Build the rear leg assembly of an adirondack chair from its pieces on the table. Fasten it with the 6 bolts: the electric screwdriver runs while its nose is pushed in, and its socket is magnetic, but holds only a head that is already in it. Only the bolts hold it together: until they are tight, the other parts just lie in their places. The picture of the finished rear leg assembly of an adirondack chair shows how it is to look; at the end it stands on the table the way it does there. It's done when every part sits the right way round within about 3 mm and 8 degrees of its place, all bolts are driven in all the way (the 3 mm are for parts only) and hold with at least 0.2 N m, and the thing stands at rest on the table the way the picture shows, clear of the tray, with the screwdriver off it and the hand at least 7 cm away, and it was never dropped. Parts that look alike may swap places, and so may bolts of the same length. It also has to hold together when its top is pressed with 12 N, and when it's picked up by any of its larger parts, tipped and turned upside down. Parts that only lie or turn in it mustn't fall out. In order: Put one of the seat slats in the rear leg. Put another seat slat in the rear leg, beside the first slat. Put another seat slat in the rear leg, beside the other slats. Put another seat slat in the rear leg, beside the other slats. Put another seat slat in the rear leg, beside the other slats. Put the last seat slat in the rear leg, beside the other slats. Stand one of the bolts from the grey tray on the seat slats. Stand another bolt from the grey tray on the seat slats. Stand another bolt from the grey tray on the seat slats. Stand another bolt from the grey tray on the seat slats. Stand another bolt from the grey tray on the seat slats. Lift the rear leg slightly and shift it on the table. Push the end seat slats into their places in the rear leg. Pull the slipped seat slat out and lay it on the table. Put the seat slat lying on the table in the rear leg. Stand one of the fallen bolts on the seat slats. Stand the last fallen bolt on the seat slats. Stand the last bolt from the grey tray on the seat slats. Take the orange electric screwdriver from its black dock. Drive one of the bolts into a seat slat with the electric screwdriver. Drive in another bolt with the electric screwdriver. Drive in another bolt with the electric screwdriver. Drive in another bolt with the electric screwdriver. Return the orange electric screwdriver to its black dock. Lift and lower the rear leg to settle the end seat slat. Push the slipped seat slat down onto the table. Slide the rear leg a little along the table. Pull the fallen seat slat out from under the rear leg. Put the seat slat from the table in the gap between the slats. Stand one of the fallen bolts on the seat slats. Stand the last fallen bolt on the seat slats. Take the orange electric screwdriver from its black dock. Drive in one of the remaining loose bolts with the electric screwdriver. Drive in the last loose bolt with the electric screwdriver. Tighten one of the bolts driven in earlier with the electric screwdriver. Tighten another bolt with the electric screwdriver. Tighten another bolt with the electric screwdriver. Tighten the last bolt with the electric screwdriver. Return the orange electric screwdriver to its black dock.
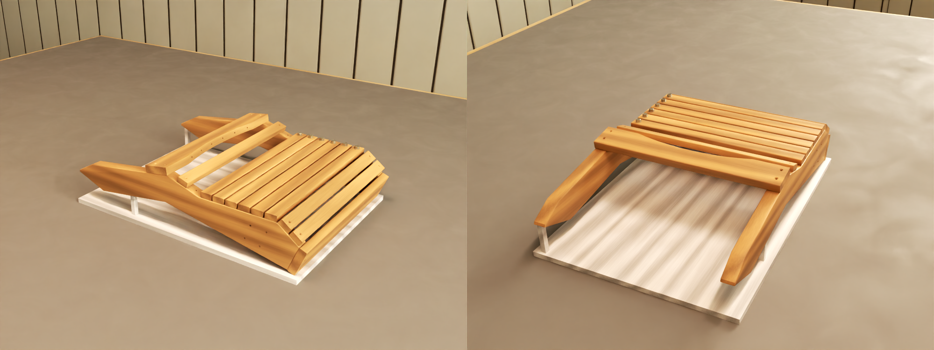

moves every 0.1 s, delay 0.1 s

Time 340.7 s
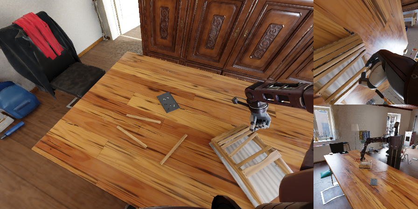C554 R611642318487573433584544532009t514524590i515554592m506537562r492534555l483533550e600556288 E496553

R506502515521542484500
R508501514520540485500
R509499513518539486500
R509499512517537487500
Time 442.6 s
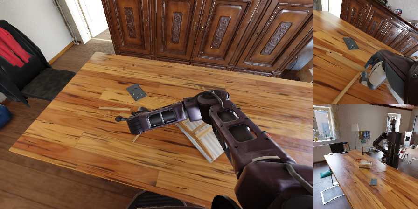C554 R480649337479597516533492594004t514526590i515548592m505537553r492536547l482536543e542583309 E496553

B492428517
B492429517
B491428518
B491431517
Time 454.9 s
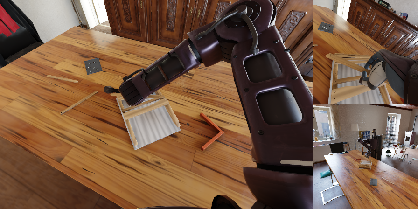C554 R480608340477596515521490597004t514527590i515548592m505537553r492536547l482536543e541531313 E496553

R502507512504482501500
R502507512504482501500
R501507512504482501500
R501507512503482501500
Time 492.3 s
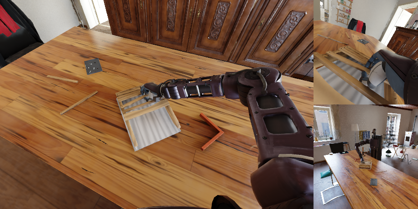C554 R486631357452588498447473581006t514526591i515553592m505537563r492534555l482533550e567564310 E496553

hold
R500500497
R501500497t500497501
hold
Rt500495501
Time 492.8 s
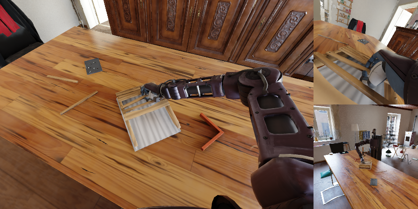C554 R487631357452588498447473580004t514528590i515553592m505537563r492534555l482533550e567564310 E496553

R500500497
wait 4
Rt501496501
hold
hold
Rt500495501
hold
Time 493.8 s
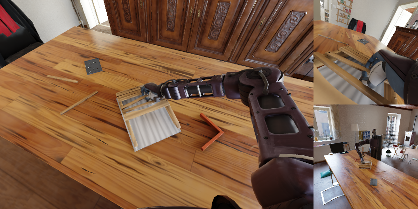C554 R487631357452588498447473581006t515527590i515553592m505537563r492534555l482533550e568564310 E496553

hold
R500500497
hold
hold
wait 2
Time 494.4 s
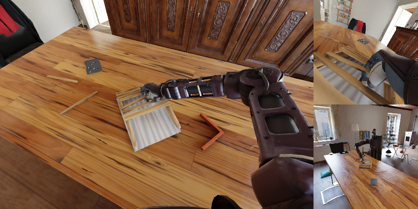C554 R487631357452588498447473581007t515525589i515553592m505537563r492534555l482533550e568564310 E496553

hold
hold
hold
Rt500497500
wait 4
Rt500496500
Rt500495500
hold
hold
Rt500494502
hold
Rt500493502
Rt500494501
Rt500492502
hold
Rt500496500
Rt500496500
Rt500495500
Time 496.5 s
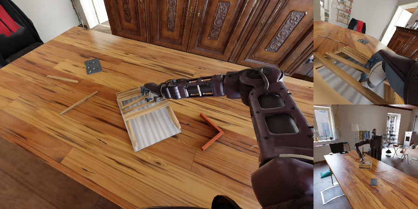C554 R487631357452588498447473581010t514523590i515553592m505537563r492534555l482533550e568564310 E496553

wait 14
Rt501495501
hold
hold
hold
hold
hold
hold
Rt500495500
hold
hold
hold
hold
hold
R499500498
R499499498
R499496499
R499493498t500497501
R499490498t500499501
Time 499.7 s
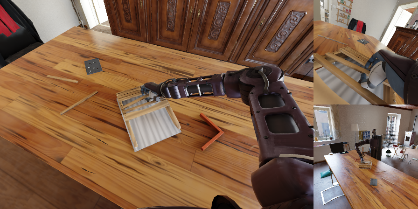C554 R487630357452588498447473581013t514520589i515553592m505537563r492534555l482533550e567563310 E496553

R500487498
R500484499
R499485499t500504500
R498489500t500505501
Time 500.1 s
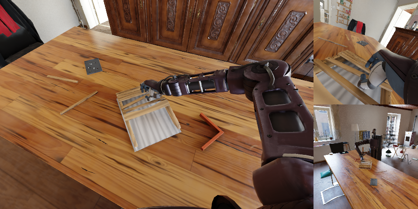C554 R487625357452588498447473581013t514519590i515553592m505537563r492534555l482533550e568559310 E496553

Rt500505500
R499498499t500504500
hold
hold
hold
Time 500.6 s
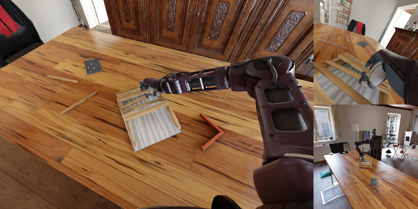C554 R487623357452588498447473581007t514526591i515553592m505537563r492534555l482533550e568557310 E496553

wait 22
R499499499
R499498499
R496497499501501499500t499490500i499510500
R491495497501504497500t499481504i498521505
R482495495501507494500t499479511i498526513
R474496492502511491500t499479513i499522512
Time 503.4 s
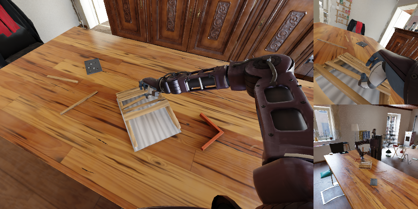C554 R485622357453588500448473581019t514518592i514562593m505537563r492534555l482533550e567556311 E496553

R468498490502513489500t501485509e459483510
R467499489502514489500t500492504
R471501491502512490500t499496500
R480508493502508493500t499499500e474507503
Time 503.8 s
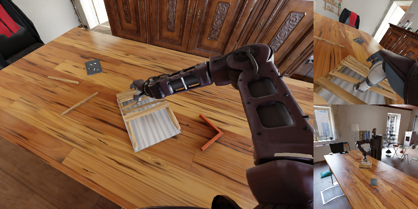C554 R475623354465593508459477588052t514496604i513584605m505537563r492534555l482533550e554552314 E496553

R490509497501504496500
R496510499e498516500
R498507502
R498507504e502514499
